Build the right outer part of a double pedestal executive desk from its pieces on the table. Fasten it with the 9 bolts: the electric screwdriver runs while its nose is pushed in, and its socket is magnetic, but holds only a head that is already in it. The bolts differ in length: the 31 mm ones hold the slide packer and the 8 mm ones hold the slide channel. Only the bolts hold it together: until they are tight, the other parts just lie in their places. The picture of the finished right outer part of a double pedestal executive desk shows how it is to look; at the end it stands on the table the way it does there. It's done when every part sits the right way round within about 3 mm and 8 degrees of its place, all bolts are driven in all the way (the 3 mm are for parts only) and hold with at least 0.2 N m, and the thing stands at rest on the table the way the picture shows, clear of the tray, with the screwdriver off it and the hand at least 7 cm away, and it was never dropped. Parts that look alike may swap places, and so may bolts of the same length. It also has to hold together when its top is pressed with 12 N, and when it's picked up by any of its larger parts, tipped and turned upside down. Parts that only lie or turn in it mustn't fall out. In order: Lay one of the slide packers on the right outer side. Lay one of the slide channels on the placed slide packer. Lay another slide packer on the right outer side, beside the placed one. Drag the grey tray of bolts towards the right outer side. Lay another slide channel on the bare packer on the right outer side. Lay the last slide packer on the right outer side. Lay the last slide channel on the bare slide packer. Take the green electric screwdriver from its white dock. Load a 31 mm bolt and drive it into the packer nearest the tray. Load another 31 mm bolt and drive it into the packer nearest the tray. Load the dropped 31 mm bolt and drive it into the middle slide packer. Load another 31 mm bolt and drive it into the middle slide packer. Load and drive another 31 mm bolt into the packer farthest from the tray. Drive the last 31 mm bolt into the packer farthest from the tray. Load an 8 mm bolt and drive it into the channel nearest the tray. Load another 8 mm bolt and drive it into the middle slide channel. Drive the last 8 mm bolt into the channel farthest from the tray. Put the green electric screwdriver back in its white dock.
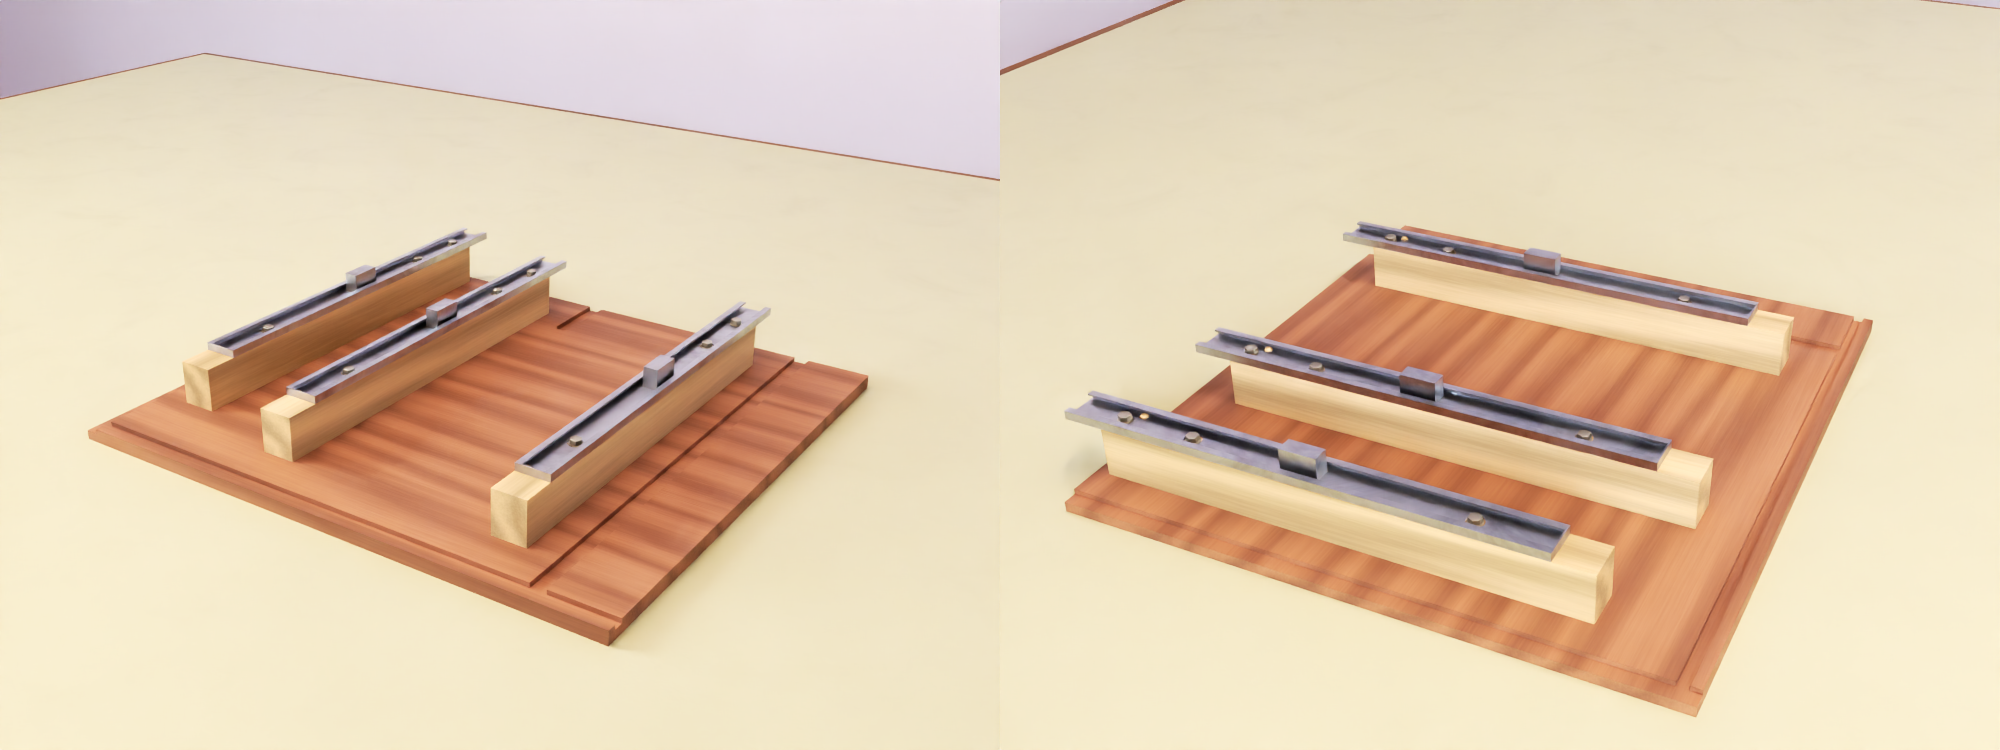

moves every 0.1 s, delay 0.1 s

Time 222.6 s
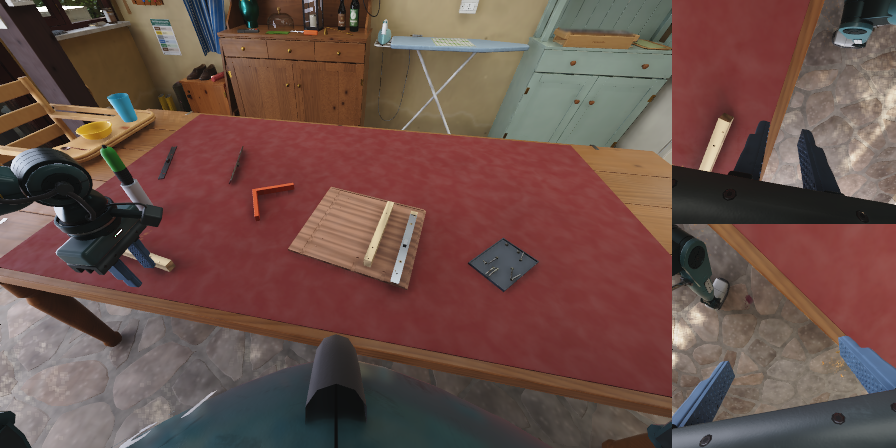C545 R622610267502600502572497569110e622502213 L410600321500600499489499401031e369530260 E500545

B525525447
B523524451
B521522455
B519520459
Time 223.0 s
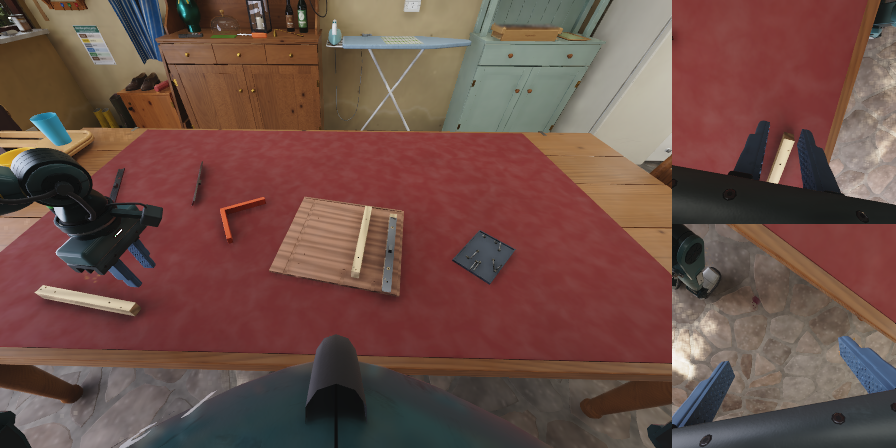C545 R622610267502600502572497569110e622502212 L410600321499600499489499401031e369530260 E500545

B516517464
B514515470
B512513475
B509510479
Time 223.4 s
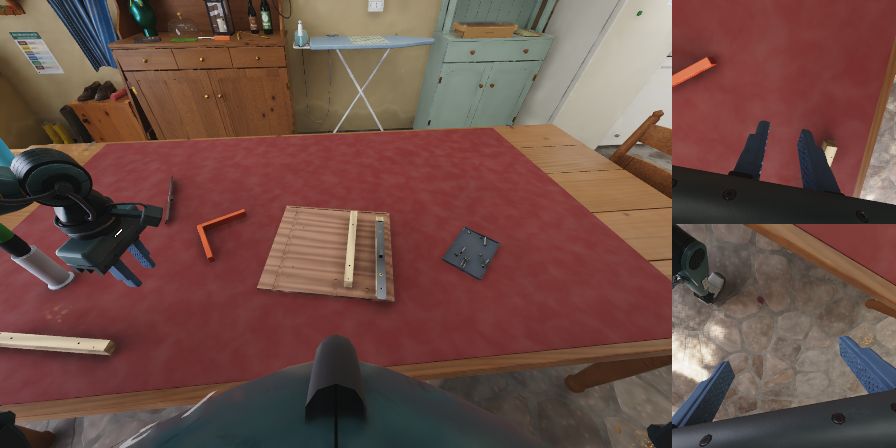C545 R622610267502600502572497569110e622502213 L410600321499600500489499401031e369530260 E500545

B507508484
B504505490
B502502496
B500501498
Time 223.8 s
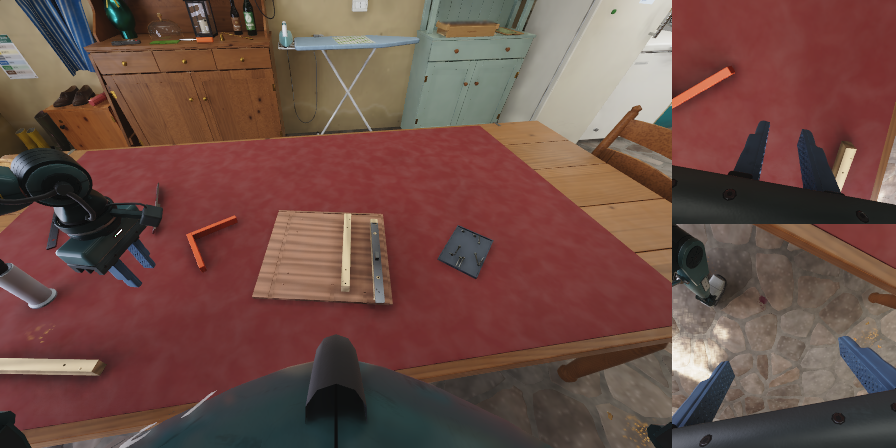C545 R622610267502600502572497569110e622502213 L410601321499600500489499401031e369530260 E500545

B498503497
B495506494
B493509490
B491512487
